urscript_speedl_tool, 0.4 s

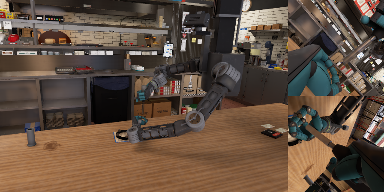R -53 366 1291, -97 25 -2, 11 36 -92, 0, tips 37 64 102, 20 36 71, 5 37 70, -9 34 66. L 29 515 1304, 72 3 70, 69 12 -71, 0, tips 18 -40 105, 19 -54 107, 6 -45 63, -11 -43 56. Base. Camera 623, 1 27 96, 100 -3 0

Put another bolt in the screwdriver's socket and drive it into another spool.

speedl(in_tool([0.000, 0.000, 0.000, 0.00, 0.00, 0.00]), a=5) # right
rq_move(255) # right
set_thumb([0.000, 0.000, 0.000]) # right
set_index([0.000, 0.000, 0.000]) # right
set_middle([0.000, 0.000, 0.000]) # right
set_ring([0.000, 0.000, 0.000]) # right
speedl(in_tool([0.025, -0.021, -0.027, 0.32, 0.42, -0.21]), a=5) # left
rq_move(255) # left
set_thumb([0.000, 0.000, 0.000]) # left
set_index([0.000, 0.000, 0.000]) # left
set_middle([0.000, 0.000, 0.000]) # left
set_ring([0.000, 0.000, 0.000]) # left
set_base([0.000, 0.000, 0.000])
